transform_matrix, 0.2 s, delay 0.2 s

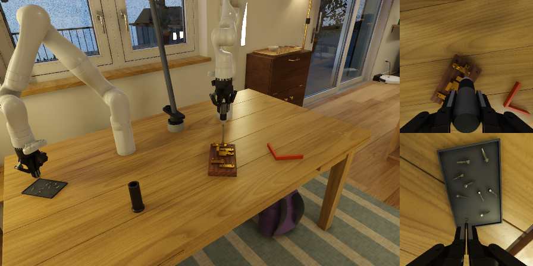R 88 -728 61, -6 -5 -100, 54 -84 0, 2. L 357 68 236, 1 0 -100, 16 99 0, 31. Camera 1185 -617 687, -73 49 -48, 57 82 -3
right matrix: 0.842 0.536 -0.063 0.088 0.534 -0.844 -0.045 -0.728 -0.077 0.004 -0.997 0.061; gripper: 0.002
left matrix: -0.988 0.155 0.007 0.357 0.155 0.988 -0.003 0.068 -0.007 -0.002 -1.000 0.236; gripper: 0.031

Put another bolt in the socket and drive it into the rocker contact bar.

right matrix: 0.708 0.706 -0.004 0.117 0.706 -0.708 0.004 -0.676 0.000 -0.006 -1.000 0.095; gripper: 0.000
left matrix: -0.988 0.156 0.009 0.357 0.156 0.988 -0.005 0.068 -0.009 -0.003 -1.000 0.236; gripper: 0.000
